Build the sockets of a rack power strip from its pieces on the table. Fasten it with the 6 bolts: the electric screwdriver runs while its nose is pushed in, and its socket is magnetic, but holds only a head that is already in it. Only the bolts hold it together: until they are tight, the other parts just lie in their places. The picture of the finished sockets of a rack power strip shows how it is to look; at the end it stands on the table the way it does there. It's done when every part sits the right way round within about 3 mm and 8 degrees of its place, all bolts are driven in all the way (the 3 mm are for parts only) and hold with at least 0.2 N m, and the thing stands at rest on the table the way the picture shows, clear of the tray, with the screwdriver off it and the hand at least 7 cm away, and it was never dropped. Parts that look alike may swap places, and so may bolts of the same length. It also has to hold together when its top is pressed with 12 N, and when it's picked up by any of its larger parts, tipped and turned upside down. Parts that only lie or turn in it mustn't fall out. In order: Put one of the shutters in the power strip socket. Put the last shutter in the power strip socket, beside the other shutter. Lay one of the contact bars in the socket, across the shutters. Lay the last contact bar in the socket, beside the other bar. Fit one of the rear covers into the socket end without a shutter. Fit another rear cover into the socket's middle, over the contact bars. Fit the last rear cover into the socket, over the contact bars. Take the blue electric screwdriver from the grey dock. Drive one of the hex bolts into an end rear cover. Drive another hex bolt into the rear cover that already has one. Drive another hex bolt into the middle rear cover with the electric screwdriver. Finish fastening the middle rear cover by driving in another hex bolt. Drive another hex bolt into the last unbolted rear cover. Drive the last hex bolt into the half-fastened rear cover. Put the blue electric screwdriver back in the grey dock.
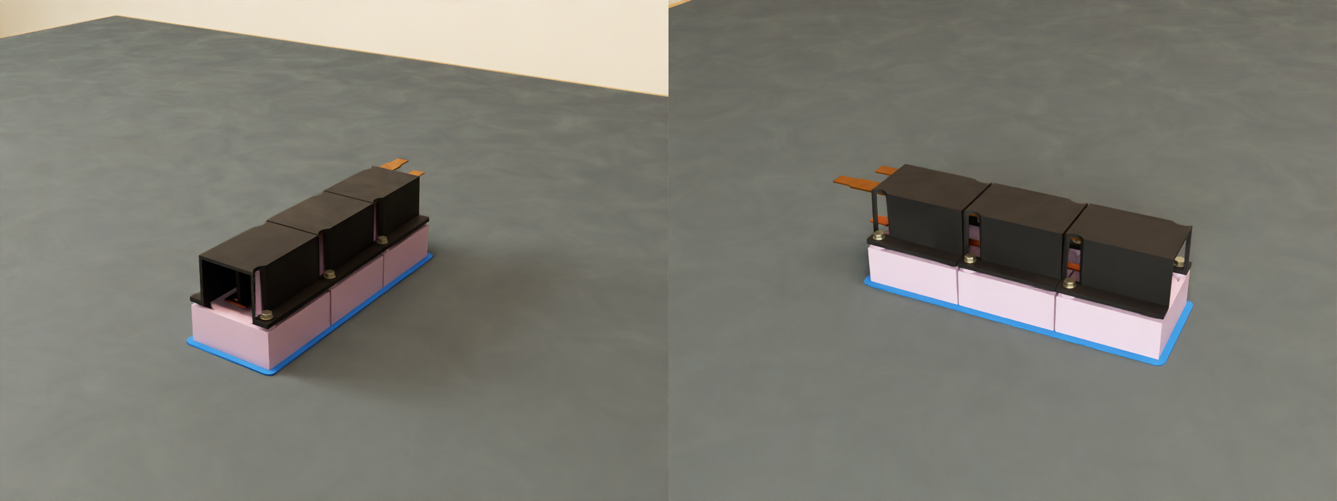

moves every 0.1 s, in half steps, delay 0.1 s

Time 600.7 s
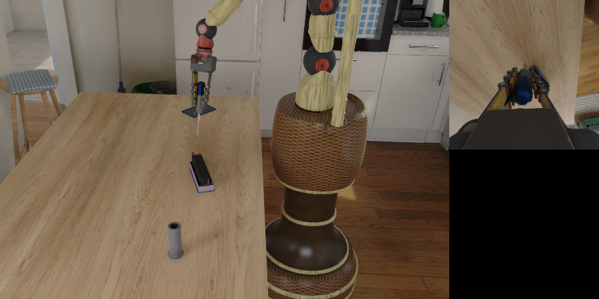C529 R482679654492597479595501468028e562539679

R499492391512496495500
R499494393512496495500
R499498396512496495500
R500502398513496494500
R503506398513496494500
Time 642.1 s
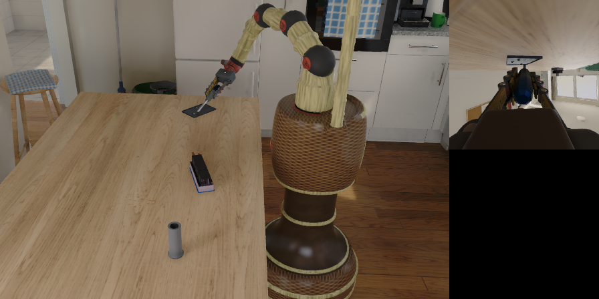C529 R487723784452535419586501450028e551619777

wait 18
R505496496
R506498492
R507500486
R504500483
R501500483
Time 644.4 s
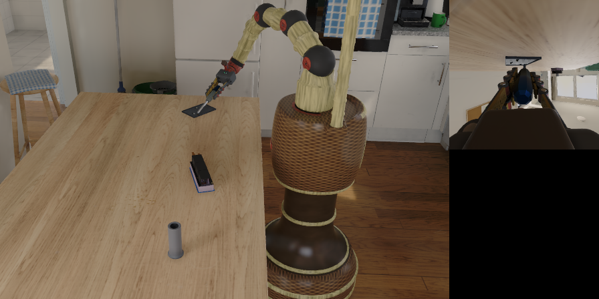C529 R488723782452535419586501449028e551618776

R497498484
R496498485
R494498487
R494498487
R494498487
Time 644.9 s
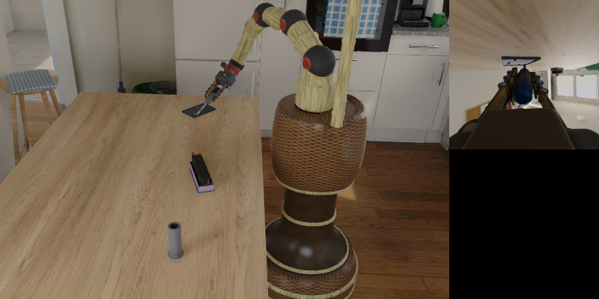C529 R486724779452534419586501450028e549618775

R494498487
R495496488
R498496491
hold
hold
